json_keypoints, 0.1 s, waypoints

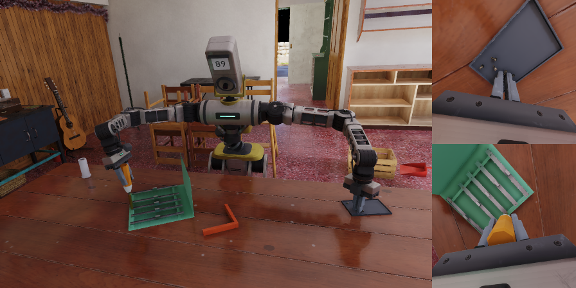R 526 -319 909, 1 26 -97, 100 -2 0, 33. L 370 552 775, 0 -1 -100, 66 75 -1, 5. Base. Camera 1347 304 1417, -89 -27 -37, -26 96 -6
{"right": {"points": [525.1, -349.7, 1024.7, 500.0, -318.2, 908.6, 552.5, -319.3, 908.9]}, "left": {"points": [370.3, 553.5, 895.1, 378.4, 562.0, 775.0, 361.6, 542.9, 775.2]}, "base": [0.0, 0.0, 0.000]}

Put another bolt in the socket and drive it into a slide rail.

{"right": {"points": [525.8, -349.7, 1025.3, 505.0, -318.7, 909.3, 547.6, -319.1, 909.4]}, "left": {"points": [370.1, 553.2, 895.0, 379.3, 562.8, 775.0, 360.9, 542.1, 775.1]}, "base": [-0.4, 0.0, 0.000]}
